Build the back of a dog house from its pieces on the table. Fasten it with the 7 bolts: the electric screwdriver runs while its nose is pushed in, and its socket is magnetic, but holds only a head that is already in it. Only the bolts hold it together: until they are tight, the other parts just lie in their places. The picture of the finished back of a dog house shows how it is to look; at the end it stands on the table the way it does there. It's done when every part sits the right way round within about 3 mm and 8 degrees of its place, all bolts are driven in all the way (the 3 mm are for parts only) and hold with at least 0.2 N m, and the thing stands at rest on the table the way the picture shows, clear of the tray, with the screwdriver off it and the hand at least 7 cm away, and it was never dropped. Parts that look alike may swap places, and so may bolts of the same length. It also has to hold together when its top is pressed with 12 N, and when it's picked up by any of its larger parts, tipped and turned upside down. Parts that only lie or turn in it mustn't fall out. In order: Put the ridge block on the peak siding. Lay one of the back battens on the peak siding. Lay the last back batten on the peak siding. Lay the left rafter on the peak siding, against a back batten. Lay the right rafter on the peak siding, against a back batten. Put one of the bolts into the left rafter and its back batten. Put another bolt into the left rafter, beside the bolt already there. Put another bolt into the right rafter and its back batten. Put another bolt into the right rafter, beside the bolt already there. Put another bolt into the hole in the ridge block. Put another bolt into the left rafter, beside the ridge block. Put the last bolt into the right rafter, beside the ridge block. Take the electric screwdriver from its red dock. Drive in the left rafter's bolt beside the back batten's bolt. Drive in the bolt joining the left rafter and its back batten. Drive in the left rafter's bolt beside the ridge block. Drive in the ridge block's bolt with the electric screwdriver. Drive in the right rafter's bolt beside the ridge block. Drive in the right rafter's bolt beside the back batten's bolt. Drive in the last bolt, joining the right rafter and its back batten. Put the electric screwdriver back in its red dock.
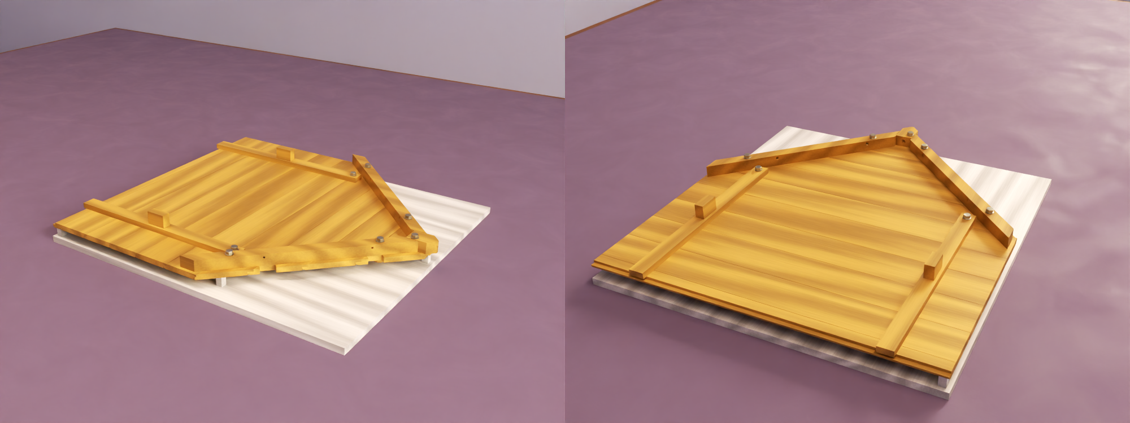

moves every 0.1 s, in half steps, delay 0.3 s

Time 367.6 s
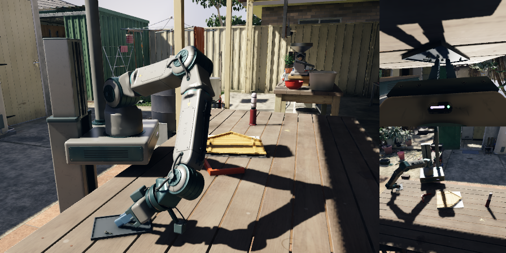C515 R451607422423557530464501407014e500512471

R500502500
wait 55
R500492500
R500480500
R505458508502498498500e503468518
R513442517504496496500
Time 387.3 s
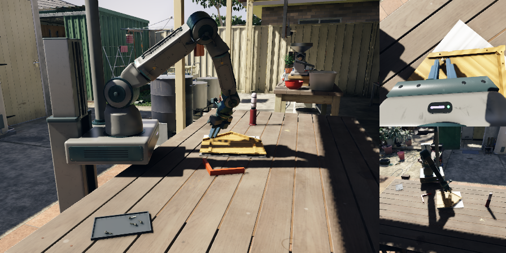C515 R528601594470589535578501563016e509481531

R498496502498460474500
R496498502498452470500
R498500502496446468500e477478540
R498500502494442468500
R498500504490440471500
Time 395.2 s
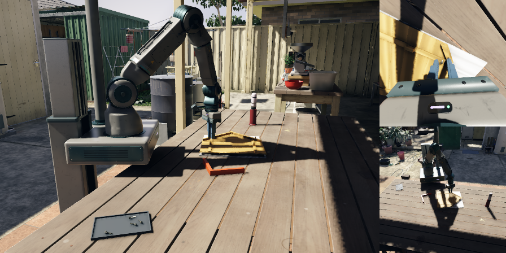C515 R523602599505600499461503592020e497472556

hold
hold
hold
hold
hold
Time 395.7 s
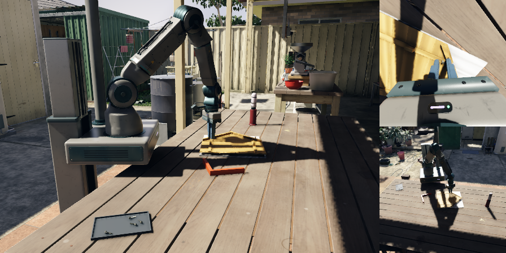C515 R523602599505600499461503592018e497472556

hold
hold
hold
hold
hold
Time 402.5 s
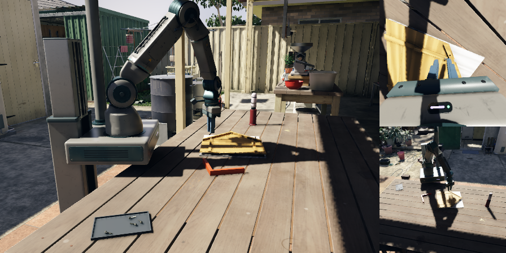C515 R522593595503600501470500595020e492466549

R469500402505568518500
R469500404503568518500
R469500406501568518500
R469502406501568520500
R471502406502566522500
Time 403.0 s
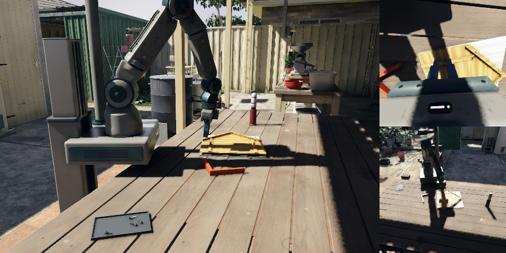C515 R517592571494600508527494596020e487460534

R471502404500566524500
R471500404496566524500
R469500404496566526500e487502463
R469502404496564526500
R471502406494564529500
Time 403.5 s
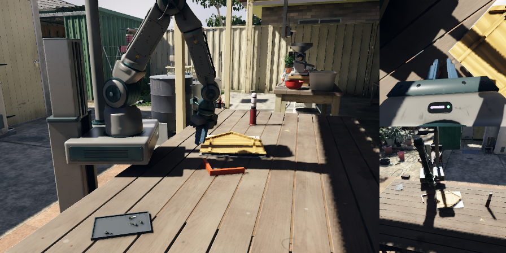C515 R510593543483597517579503561020e483459517

R471500404492562531500
R473500404490562531500
R471500404490562533500
R469500404489560535500
R469502406489560535500
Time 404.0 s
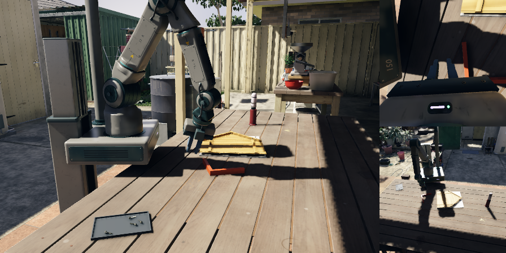C515 R502594516472592527596528505020e480461506

R469502406487560535500
R471500404485558537500
R471498404485556539500
R471500406485556539500
R469500404483554539500e530548466
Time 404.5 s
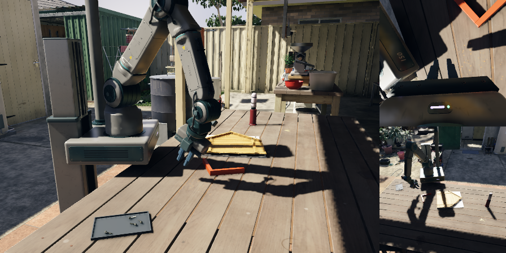C515 R492595489462585538570553452020e483466496

R471500406481554541500
R473498406481552543500
R471498404481550543500
R471500404479550546500
R471502406477550546500
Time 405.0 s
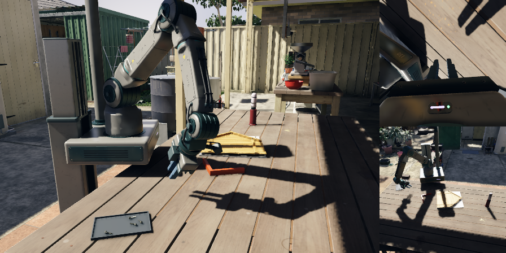C515 R482595462455575548513559420020e489478487

R471502408477548546500
R471500406477546548500
R473502412479540546500
R476508424481534540500
R480520441484526529500
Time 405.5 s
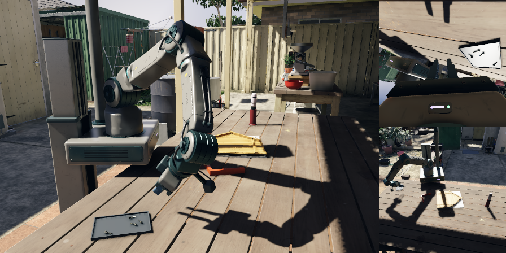C515 R473593437450565557453536419020e494497474

R487536461489518521500
R492542478493510513500
R497538492e503540492
R500526498
hold
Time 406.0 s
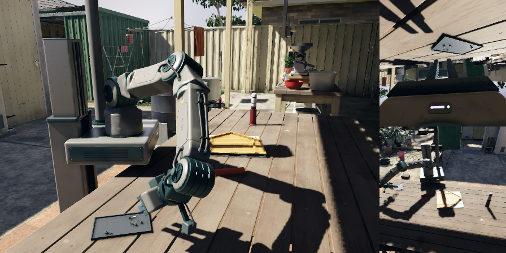C515 R467597419448557563425504434020e492518462

R500502500
hold
hold
hold
hold
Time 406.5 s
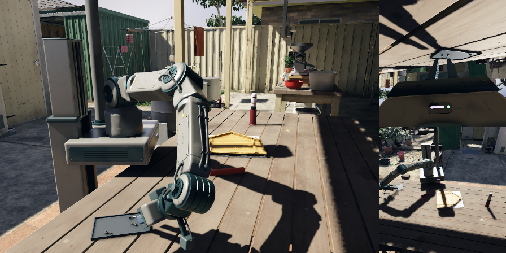C515 R467602418447557563424501435020e492524461

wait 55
R498500502500502500490
R494504504500504500500
R491508509500506500500
R487512515500510500500
R485512519500510500500
R487512515500508500500
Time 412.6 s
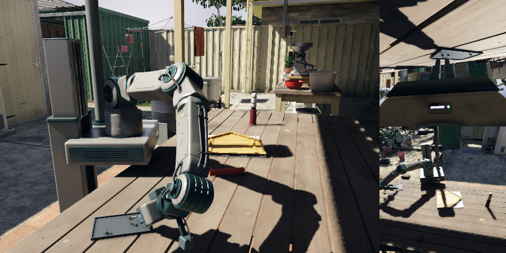C515 R466603419448557564423501436010e492523461

R491512511
R493512509500502500500
R496508506
hold
R500502500
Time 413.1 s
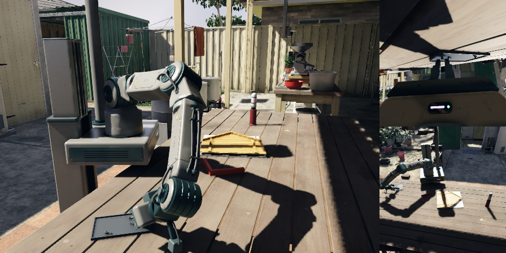C515 R463606422453557567419501442010e491523460

R500500500500500500490
R500500500
hold
hold
hold
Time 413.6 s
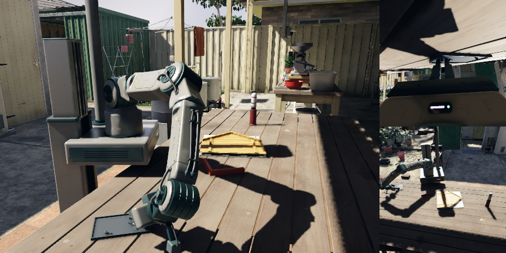C515 R462607423453557567418501442006e491523460

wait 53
R500496500
R500486500
R502470504
R509450511498500498500
R520442525496500498500
R537454545492502499500
R553476564490502497500
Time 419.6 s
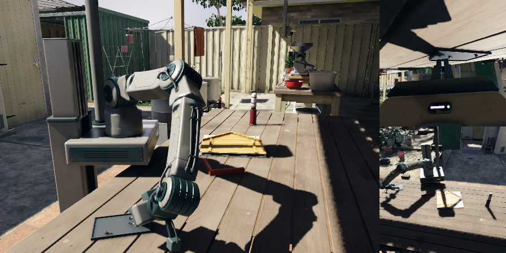C515 R462604423453557567418501442006e492521461

R562490576488502495500
R564496578486502495500e539450573
R564498576486502495500
R564498574486502495500
R564498574488502495500
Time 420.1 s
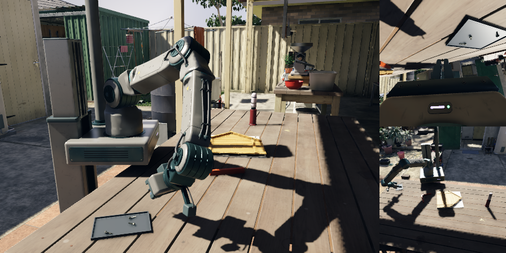C515 R473595437456564563418499443006e499504474

R566498575488502495500
R566498577487502493500
R564498578485502493500e514466577
R564498576486502495500
R566500575488502495500
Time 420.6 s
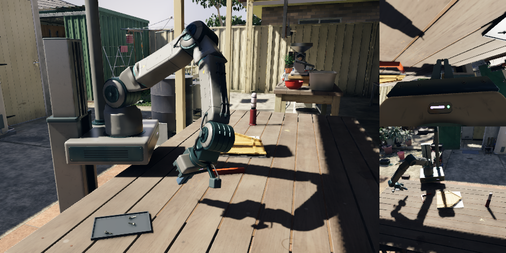C515 R490594457459573554417495445006e506493494

R564498576487502493500
R562498578485502493500
R562498580485502493500
R562498580485504493500
R560498580485504493500e495484575
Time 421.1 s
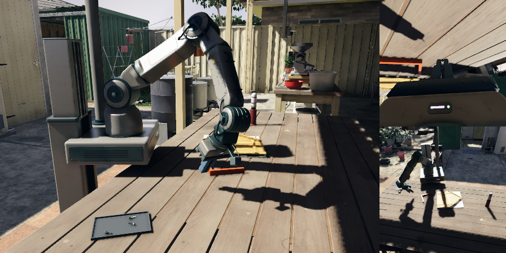C515 R508593478465582545416493447006e508484513

R556498582485504493500
R554500584485502493500
R552498584483502491500
R548498585483504491500
R542498587481504491500
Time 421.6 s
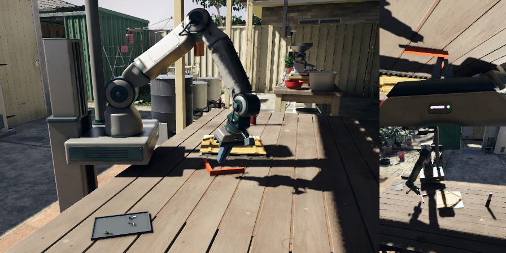C515 R524593500471589534414490451006e507479533

R536498588481504491500
R531496590481504489500e468494585
R525496590481504489500
R519498593479504489500
R511498595477504488500
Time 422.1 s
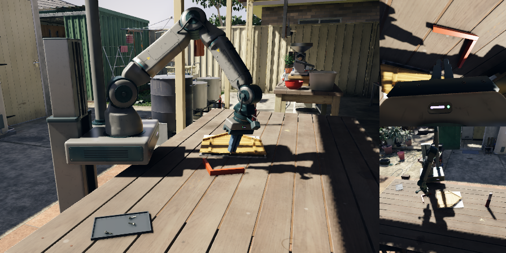C515 R536593524478596519411489455006e502476553

R501496594477504488500
R489496595477504486500
R479498592477504486500
R468496587477504486500
R462496583477504488500e412520591
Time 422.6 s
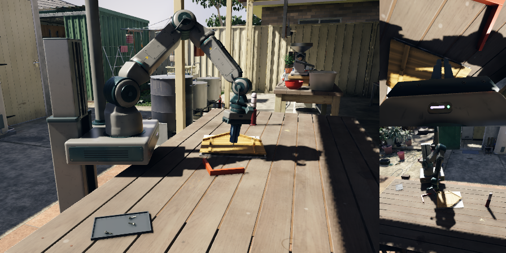C515 R540592549489599500409490461006e491476576

R456496581477504488500
R452498582477506486500
R452496580477506486500
R454496580479504485500
R454496580479504485500
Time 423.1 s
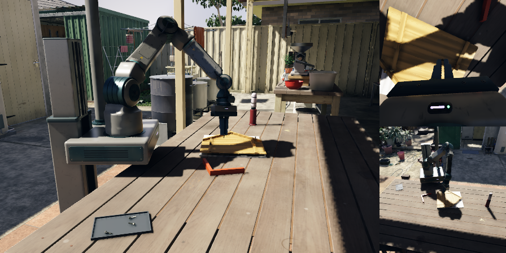C515 R531591574501598479406494466006e469479599

R455500573481504487500
R464516557485502489500
R479530538489502493500
R489534517
R498528506
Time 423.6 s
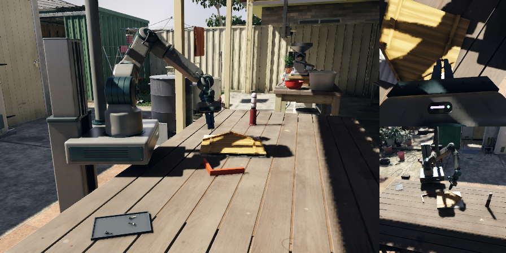C515 R518591596512591460404500471006e443491616

hold
R500504498
hold
hold
R500500500
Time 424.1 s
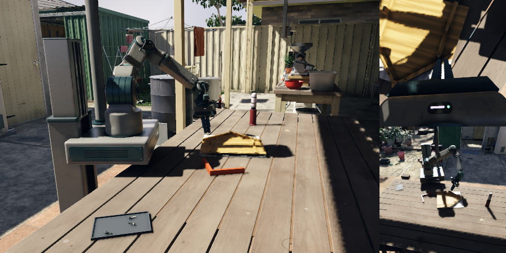C515 R516598601515588456404502472006e439499620

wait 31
R500504500
R500506500
R502508500
R502506500
R500506500
R500506500
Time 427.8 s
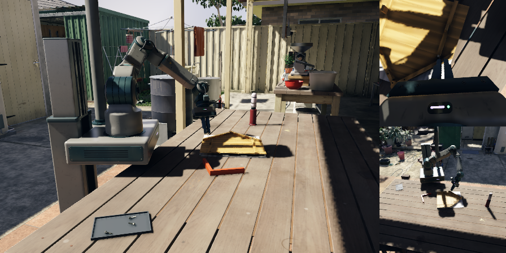C515 R516599601514589456404502472006e439499620

R500508498
R502508500
R500506500
R500504500
hold
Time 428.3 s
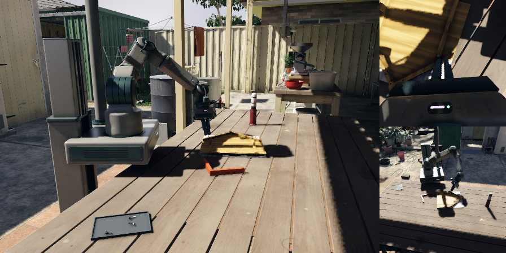C515 R516601601514589456404502472006e440500621

R500500500500500500514
R500500500500500500507
hold
hold
hold
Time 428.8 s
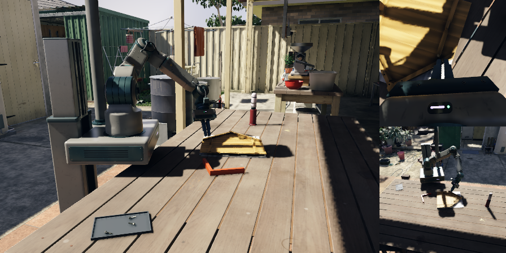C515 R516602601514589456404502472019e440501621

hold
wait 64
R500500500500500500507
R500492500
R500478498
R505466490500498502500
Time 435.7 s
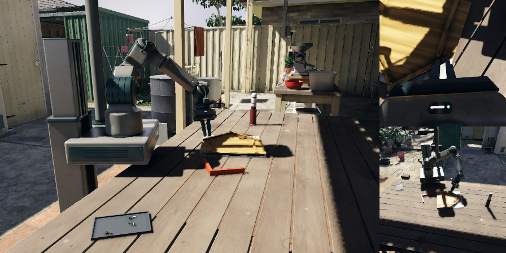C515 R516602601514589456404502472013e440501621

R512456477502498506500e509466483
R523464456507496512500
R536482437513494517500
R544496423516490521500
R548500418516490523500
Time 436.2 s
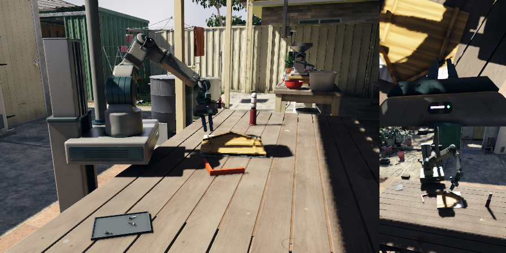C515 R518594598513590457404499471020e441496619

R548500416516490523500
R548502414518490523500
R546502414518490523500
R544500415520488521500
R540500413520488521500e585494426
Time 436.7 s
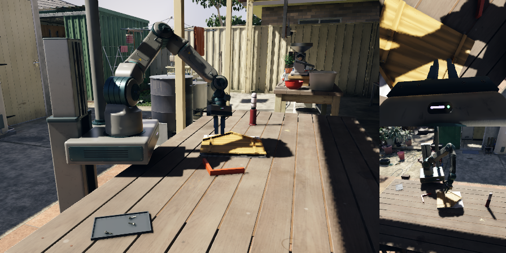C515 R530592576497596471409486461020e464484606

R529500408520490521500
R519500406520490521500
R511498403519490519500
R499500402519490517500
R487502403519490517500
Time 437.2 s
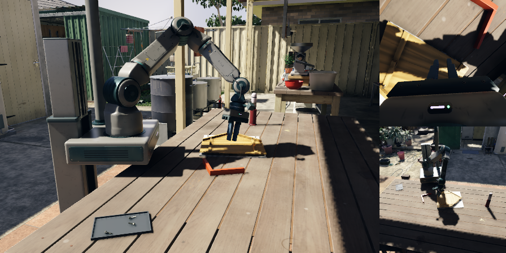C515 R540592551480597487417476449020e489481585

R477502403519490517500
R471500404517492515500e535506429
R465500406517492515500
R461500409517492515500
R457500409517492513500
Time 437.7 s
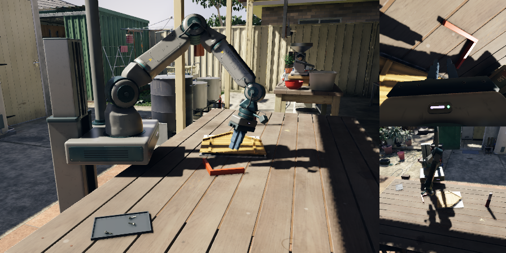C515 R538592524466594502427475437020e503481562

R451498411515492511500
R448500414515494511500
R446502414515494511500
R444502414515494511500e513516437
R440498418515494509500
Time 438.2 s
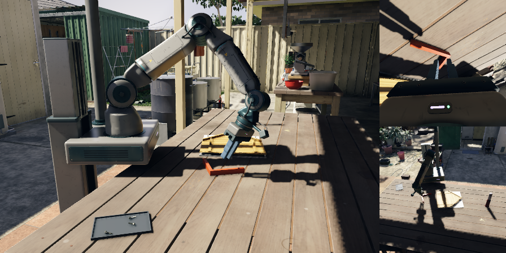C515 R526592499454588513435477428020e509482543

R438498420513494509500
R438500420513494509500
R438500422513494509500
R436498424513496509500
R436496422513496509500
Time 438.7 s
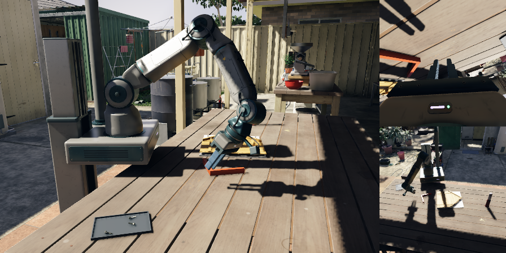C515 R511592477446581522440482422020e512486525

R436498418513496509500
R436498418515496507500
R434500421515496507500e493532432
R434498421513494509500
R436500420513494509500
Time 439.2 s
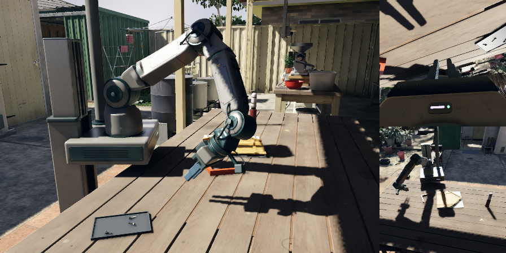C515 R494592455439573530445488418020e511491506

R436500420515496507500
R436500420515496507500
R438502424513496507500
R443508428513496507500
R454520443510498505500
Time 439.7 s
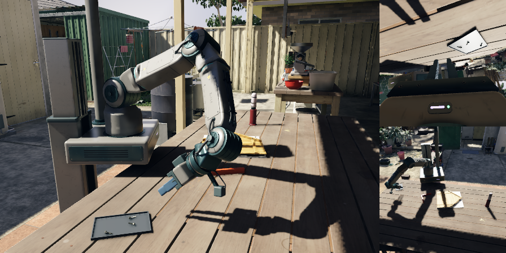C515 R477592433433564537449496414020e507500487

R469538464506498504500
R485542483
R494538494
R500524498
R500512500
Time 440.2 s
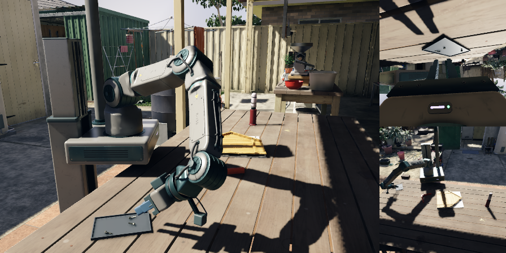C515 R465598419429557541451501413020e500512471

hold
hold
hold
hold
hold
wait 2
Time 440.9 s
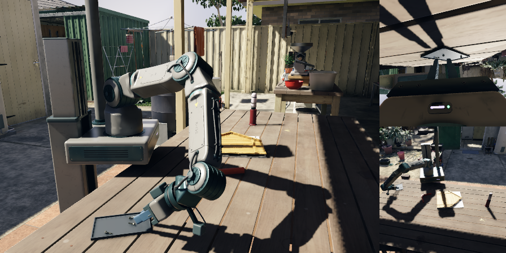C515 R465602418429557541451501413020e500516469

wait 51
R500500502500500500494
R494504502
R484510505
R478514508500498500500
R477516510e504506504
R481516509
R486514505
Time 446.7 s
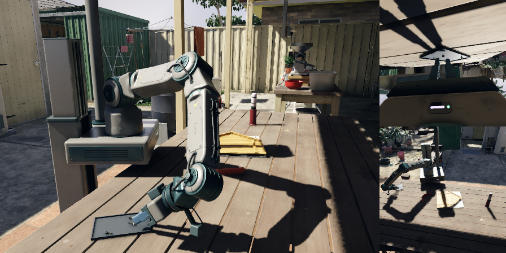C515 R462604419429557541451501413014e500516469

R494508502
hold
hold
R498500500500500500486
hold
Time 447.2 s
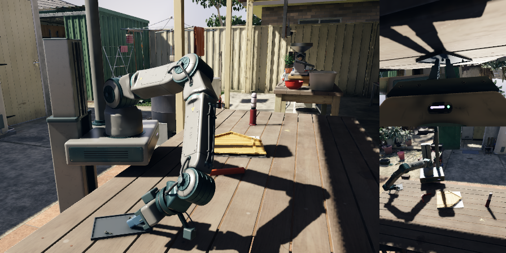C515 R459607421429557540452501412014e500518470

hold
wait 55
R500498500
R500488500
R502474502
R509454509
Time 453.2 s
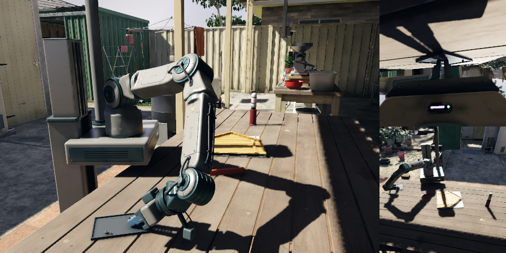C515 R459607421429557540452501412006e500518470

R518442521496502500500
R537452541492502499500
R556472558488504499500
R567488569488504497500
R569496571486506497500
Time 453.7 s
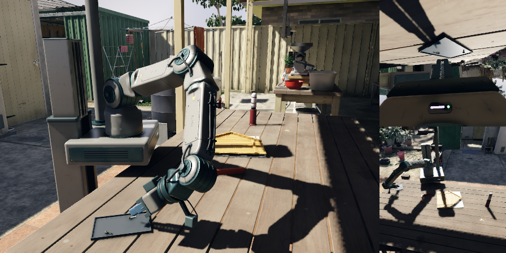C515 R460598423429558539452500413006e501510473

R570498573486506497500e531474570
R572498573486506497500
R571498571486506495500
R571498571486506495500
R571500571486506495500
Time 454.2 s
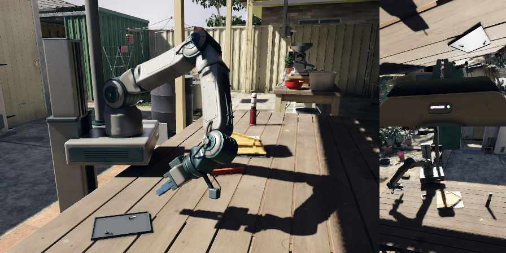C515 R477594440432564534448490415006e509500491

R571500571486506495500
R569498571488506497500
R569496571488506497500e511490567
R567500571486506495500
R568500573486506495500
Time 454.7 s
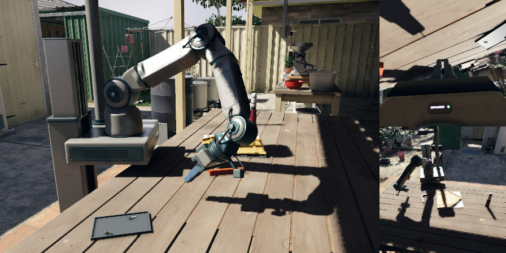C515 R496594460436571528443481420006e513494509

R568500573488506495500
R570500573488506495500
R570500573485508493500
R567498571485508493500
R566498573485508493500
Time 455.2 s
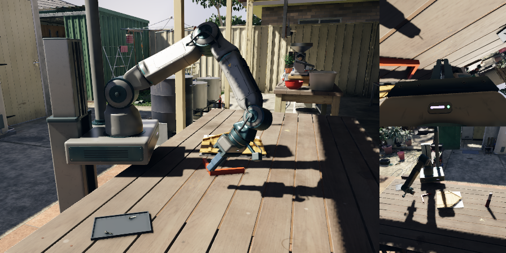C515 R515593480440577522438473426006e515492526

R564498576486506495500e501508562
R564498578485508493500
R562498578485508493500
R558498578485508493500
R556498580483508493500
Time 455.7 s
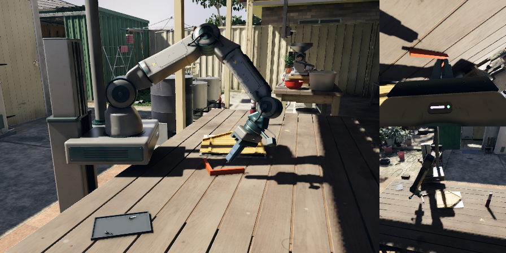C515 R533592500445583515432467435006e516492542

R554496582483510491500
R552496584483510489500
R550498587483510489500e488518561
R547500589483510489500
R541500591481512489500
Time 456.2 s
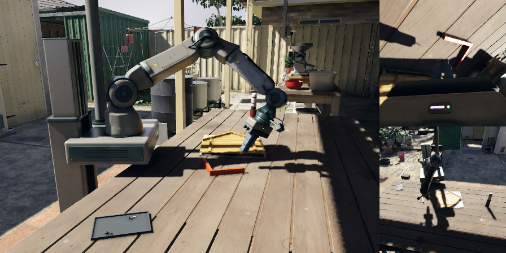C515 R548592522452587506425462446006e514494557

R537498592481512489500
R531498594481512487500
R525498594481512485500
R515498595481512485500
R509498596481514485500e467524567
